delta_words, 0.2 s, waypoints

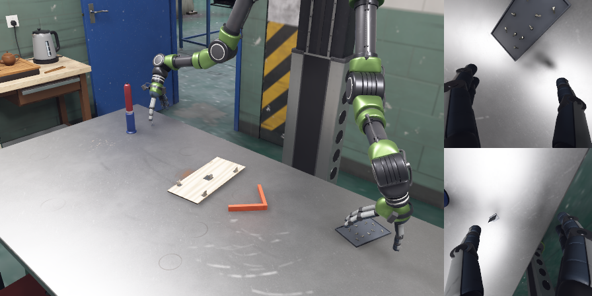R -298 785 1884, 0 100 1, 36 -1 93, 126, tips 0 -73 147, 12 72 147, -12 72 147. L 441 756 942, -23 93 27, 88 32 -34, 126, tips 0 76 146, 12 -74 147, -12 -74 146. Base. Camera 836, 1 46 89, 100 -2 0

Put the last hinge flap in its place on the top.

R left 2 near 7 tipaway 1 ccw 10 tipleft 2 close 18t500510500i500490500m500490500 L near 1 tipleft 1i500500500m500500500
